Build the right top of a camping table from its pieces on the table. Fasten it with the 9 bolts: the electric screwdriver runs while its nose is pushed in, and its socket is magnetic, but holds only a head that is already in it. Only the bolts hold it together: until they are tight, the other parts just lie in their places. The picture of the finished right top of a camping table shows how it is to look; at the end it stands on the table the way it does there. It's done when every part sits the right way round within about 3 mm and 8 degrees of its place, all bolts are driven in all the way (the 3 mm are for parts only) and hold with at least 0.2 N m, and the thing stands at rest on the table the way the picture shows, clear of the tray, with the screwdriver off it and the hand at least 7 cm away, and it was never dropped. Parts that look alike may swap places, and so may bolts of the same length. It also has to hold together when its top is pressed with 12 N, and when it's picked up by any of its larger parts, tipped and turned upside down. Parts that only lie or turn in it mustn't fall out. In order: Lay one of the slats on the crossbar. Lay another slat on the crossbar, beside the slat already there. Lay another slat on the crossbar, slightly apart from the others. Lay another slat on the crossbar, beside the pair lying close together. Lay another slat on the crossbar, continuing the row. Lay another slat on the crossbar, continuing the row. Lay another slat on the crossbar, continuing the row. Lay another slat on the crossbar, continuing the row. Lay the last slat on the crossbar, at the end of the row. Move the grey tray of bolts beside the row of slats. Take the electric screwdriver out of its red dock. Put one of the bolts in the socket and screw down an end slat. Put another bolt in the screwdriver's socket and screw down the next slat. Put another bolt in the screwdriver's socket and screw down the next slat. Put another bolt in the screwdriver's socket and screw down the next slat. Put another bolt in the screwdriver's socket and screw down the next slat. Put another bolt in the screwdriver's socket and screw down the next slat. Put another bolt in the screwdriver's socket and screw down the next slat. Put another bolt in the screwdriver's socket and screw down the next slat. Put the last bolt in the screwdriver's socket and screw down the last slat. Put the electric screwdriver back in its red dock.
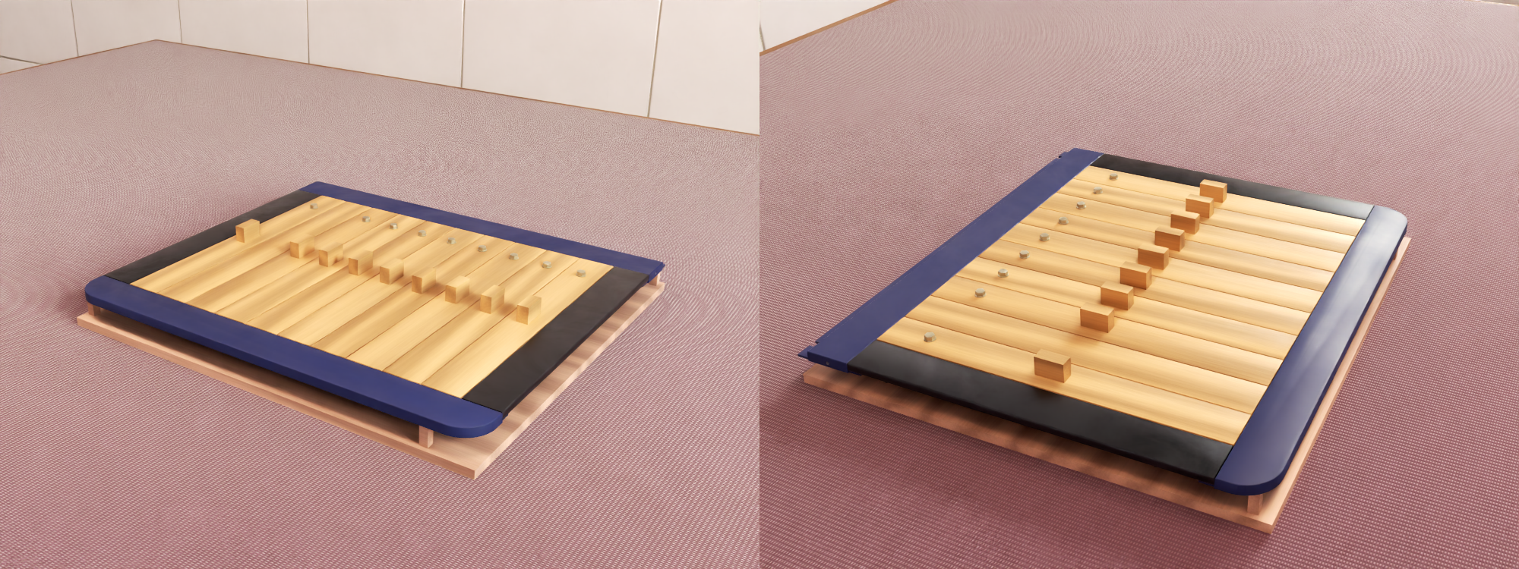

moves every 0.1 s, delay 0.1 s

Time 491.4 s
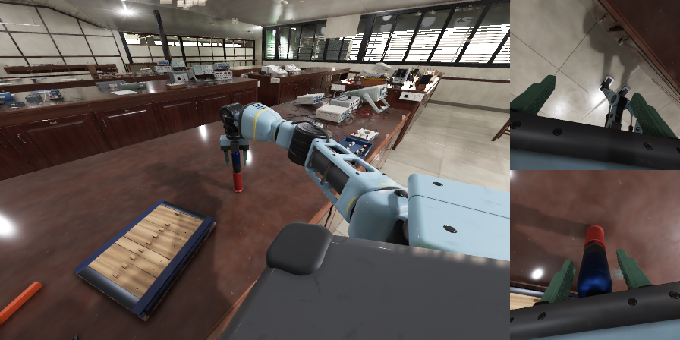C534 R483601409500600500600500507062e538551356 L400599169500600500529500596110e434525102 E446534

R500500500500500500460
R500500500500500500460
R500500500500500500490
R500500500500500500490
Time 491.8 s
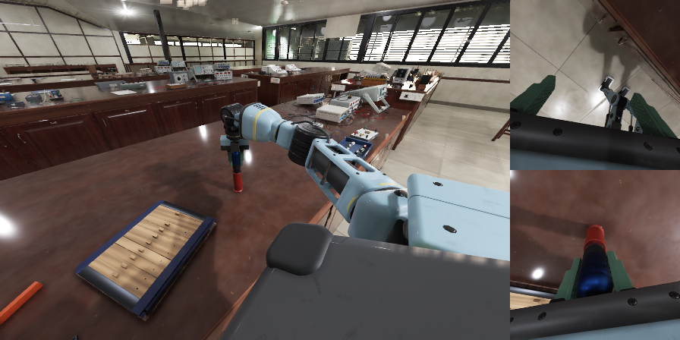C534 R483601409500600500600500507035e538551356 L400599169500600500529500596110e434525102 E446534

R500500500500500500490
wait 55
E508502
E530507
E561514
E595522
E622528
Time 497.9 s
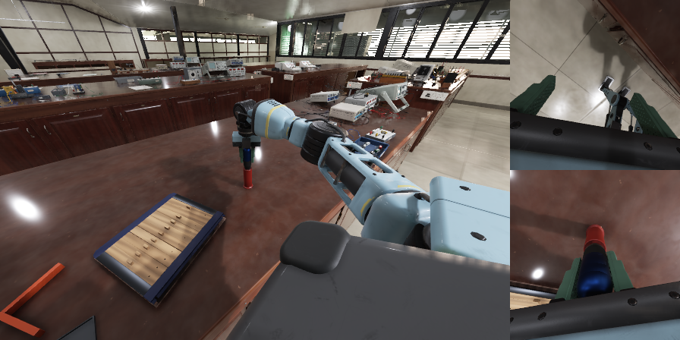C536 R502600411500600500600500496035e551550352 L394598180500600500539500592110e421525110 E452536

E639532
E645533
E639532
E620528
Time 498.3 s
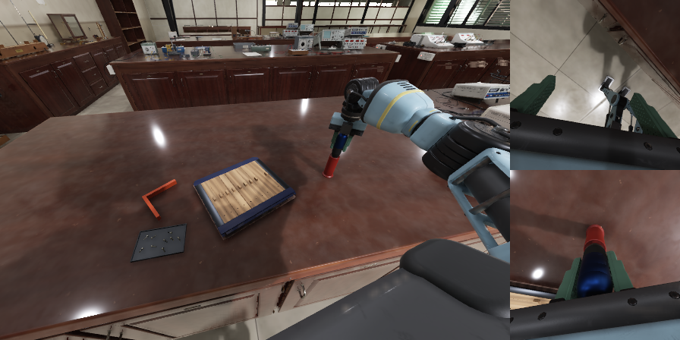C543 R597598384500600500582500443035e608548307 L383596246500600500582500557110e369522172 E484543

E591521
E555513
hold
hold
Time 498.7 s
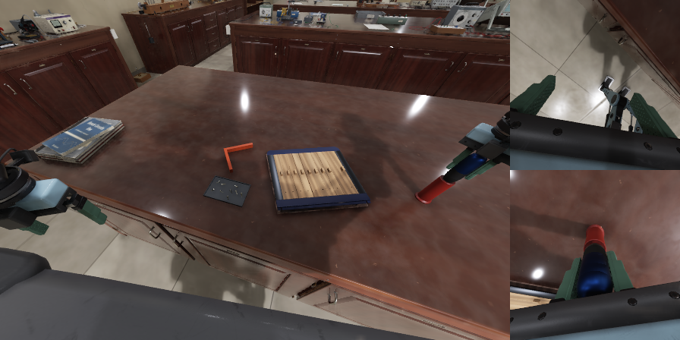C549 R653596328500600500550500413035e630546255 L400594296500600500599500516110e356521236 E510549

hold
hold
hold
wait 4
R500497500 L504502503500502500500
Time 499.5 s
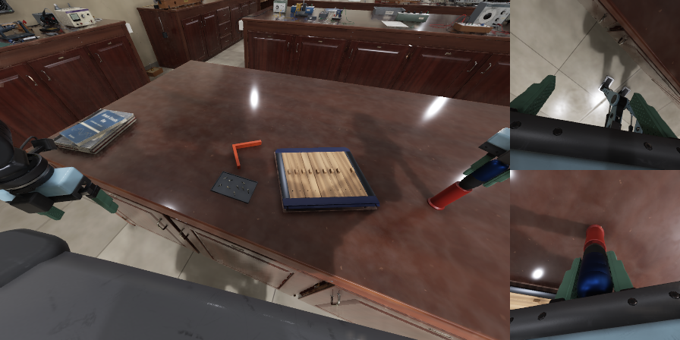C550 R656596323500600500547500412035e630546251 L403594300500600500599500513110e356521241 E512550

R500493500 L510504507500505500500
R500485500 L520508514500511500500
R500476501 L530512520500517500460
R499466501 L536514524500519500460
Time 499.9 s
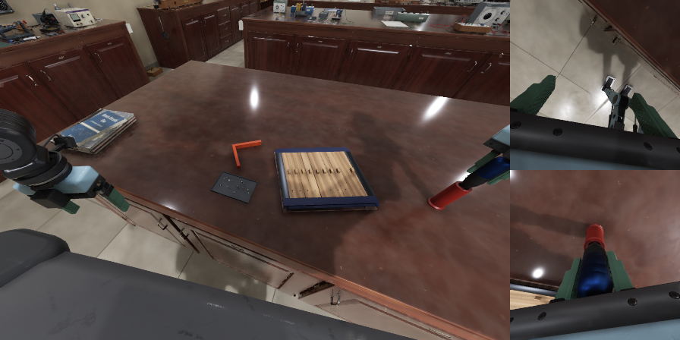C550 R656592323500600500547500412035e630545251 L409596304500600500600500501110e355527248 E512550

R499459501 L538513526500520500460
R499457500 L539514525501520500460e526566548
R499458500 L541515526501521500460
R500466500 L541515526500521500460
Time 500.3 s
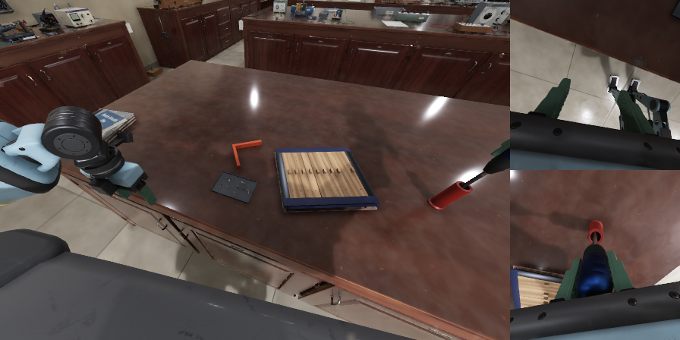C550 R656574323500600500547500412035e629537253 L426602315500600500596500471070e362557268 E512550

R500476500 L539515525500520500460e534524537
R500487500 L540515525501521500460e532511534
L541515526501522500471e533506533
L540516526500521500500
